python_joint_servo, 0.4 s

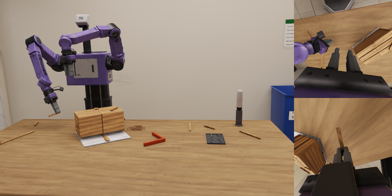R joints 133 13 20 112 6 -16 47, 480 -85 870, 15 42 -90, -63 -66 -41, 9. L joints 147 9 52 90 -5 -91 61, 453 10 1118, 0 0 -100, 33 94 0, 24. Torso joints 735. Base. Camera 2128 773 1324, -97 -15 -21, -14 99 -4
right.servo_j([2.326, 0.234, 0.356, 1.961, 0.099, -0.282, 0.823])
right.gripper.move(0.009)
left.servo_j([2.564, 0.149, 0.904, 1.574, -0.080, -1.583, 1.059])
left.gripper.move(0.024)
torso.move(0.735)
base.move(0.000, 0.000, 0.000)

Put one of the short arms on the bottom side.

right.servo_j([2.315, 0.454, 0.422, 2.031, 0.318, -0.210, 1.002])
right.gripper.move(0.000)
left.servo_j([2.561, 0.126, 0.914, 1.550, -0.065, -1.596, 1.061])
